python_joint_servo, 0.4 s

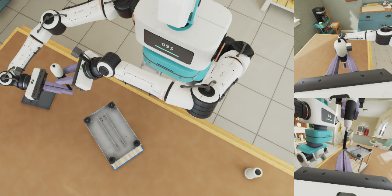R joints 72 54 -88 47 -14 114 -111, 434 -300 205, -34 93 -12, 94 34 0, 2. L joints 116 -5 -93 84 -86 39 28, 430 -293 349, 27 -74 -62, -94 -34 -1, 29. Torso joints 314. Base. Camera 624 176 1220, -30 -16 -94, -49 87 0
right.servo_j([1.260, 0.949, -1.534, 0.817, -0.249, 1.996, -1.938])
right.gripper.move(0.002)
left.servo_j([2.020, -0.079, -1.626, 1.463, -1.500, 0.687, 0.487])
left.gripper.move(0.029)
torso.move(0.314)
base.move(0.000, 0.000, 0.000)

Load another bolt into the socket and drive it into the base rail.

right.servo_j([1.279, 0.966, -1.523, 0.841, -0.245, 1.995, -1.907])
right.gripper.move(0.000)
left.servo_j([2.021, -0.077, -1.625, 1.466, -1.501, 0.686, 0.489])
left.gripper.move(0.000)
